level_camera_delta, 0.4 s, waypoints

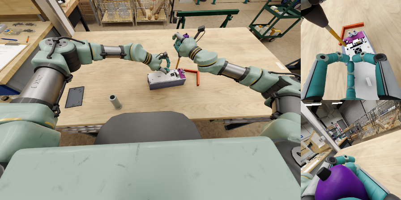R 125 310 566, -54 0 84, 38 89 25, 12, tips 0 3 136, -14 -8 57, 19 -12 85. L 110 452 477, 79 59 16, 24 -7 -97, 7, tips 0 12 132, 10 -6 132, -10 -6 133. Base. Camera 555, 0 87 49, 100 0 0

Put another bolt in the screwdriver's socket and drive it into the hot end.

R501502500500500500488t500503499i527520464m459514436 L500500500500500500499t500499501i501500500m500500500 B500500500
